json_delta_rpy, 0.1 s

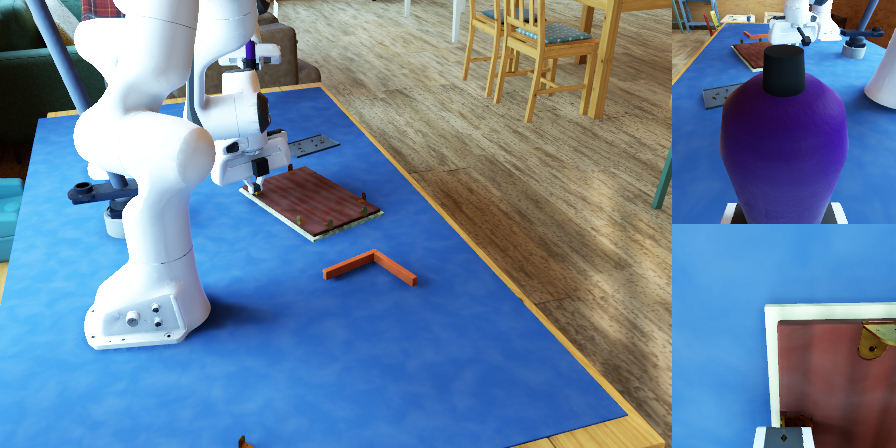R 300 43 36, 4 -6 -100, 95 32 2, 0. L 425 694 140, -14 -95 -28, -99 14 4, 32. Camera 60 -1442 758, 25 84 -49, 96 -29 -2

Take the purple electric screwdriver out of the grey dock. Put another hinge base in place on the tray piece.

{"right": {"position": {"x": -0.3, "y": 0.4, "z": 0.1}, "rotation": {"roll": 0.6, "pitch": 0.3, "yaw": 0.0}}, "left": {"grip": 0.00}}
